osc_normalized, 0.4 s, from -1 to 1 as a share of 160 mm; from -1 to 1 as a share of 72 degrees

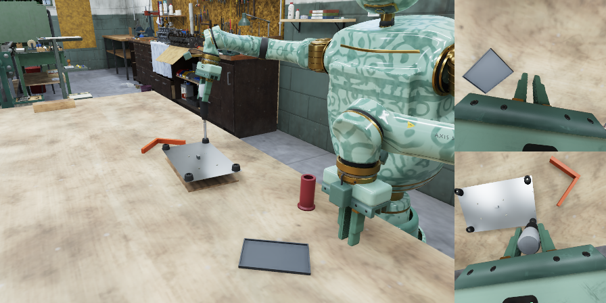R 457 -463 976, 27 0 -96, 0 -100 0, 31. L 519 301 872, -1 1 -100, -1 100 1, 12. Base. Camera 958 655 1251, -44 -82 -37, -88 48 -2

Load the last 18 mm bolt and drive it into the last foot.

[0.002, 0.000, -0.033, 0.000, 0.000, 0.000, 0.99, 0.000, 0.000, 0.000, 0.000, 0.000, 0.000, 0.78, 0.000, 0.000, 0.000]
